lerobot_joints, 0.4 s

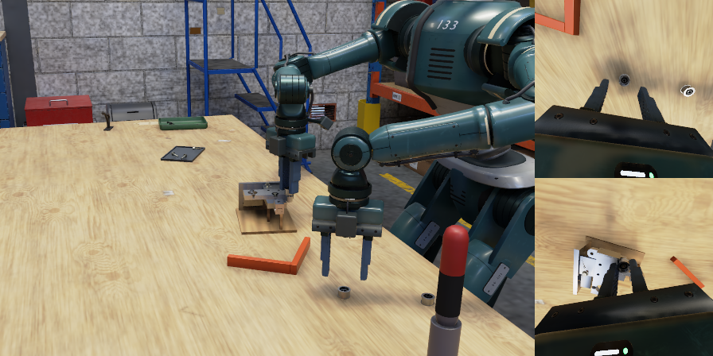R joints 72 7 -81 81 -109 94 -127, 459 29 848, 0 0 -100, -32 95 0, 21. L joints 75 59 -90 87 -97 77 -91, 485 359 810, 0 0 -100, -86 50 0, 52. Torso joints 360. Base. Camera 911 1180 1267, -31 -90 -31, -95 33 1
{"right_j1.pos": 72.2, "right_j2.pos": 7.4, "right_j3.pos": -81.1, "right_j4.pos": 81.2, "right_j5.pos": -108.7, "right_j6.pos": 93.7, "right_j7.pos": -126.9, "right_grip.pos": 19, "left_j1.pos": 75.1, "left_j2.pos": 59.0, "left_j3.pos": -90.2, "left_j4.pos": 87.4, "left_j5.pos": -97.4, "left_j6.pos": 76.7, "left_j7.pos": -90.9, "left_grip.pos": 47, "t1.pos": 360.4, "forward.pos": 0.0, "left.pos": 0.0, "turn_left.pos": 0.0}

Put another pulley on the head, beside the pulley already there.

{"right_j1.pos": 71.9, "right_j2.pos": 7.4, "right_j3.pos": -81.3, "right_j4.pos": 80.9, "right_j5.pos": -109.0, "right_j6.pos": 93.2, "right_j7.pos": -127.0, "right_grip.pos": 0, "left_j1.pos": 75.1, "left_j2.pos": 59.0, "left_j3.pos": -90.2, "left_j4.pos": 87.4, "left_j5.pos": -97.4, "left_j6.pos": 76.7, "left_j7.pos": -90.9, "left_grip.pos": 47, "t1.pos": 360.4, "forward.pos": 0.0, "left.pos": -0.2, "turn_left.pos": 0.0}
